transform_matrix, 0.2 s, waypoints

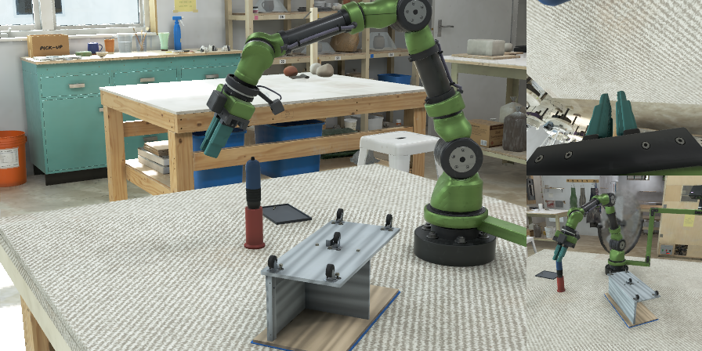R 470 -205 247, 37 -30 -88, 6 95 -29, 12. Camera 1087 1149 540, -46 -85 -23, -88 48 -2
matrix: -0.928 0.063 0.368 0.470 -0.052 0.954 -0.296 -0.205 -0.369 -0.294 -0.882 0.247; gripper: 0.012

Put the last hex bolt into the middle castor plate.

matrix: -0.897 0.310 0.314 0.444 0.192 0.915 -0.356 -0.251 -0.397 -0.260 -0.880 0.235
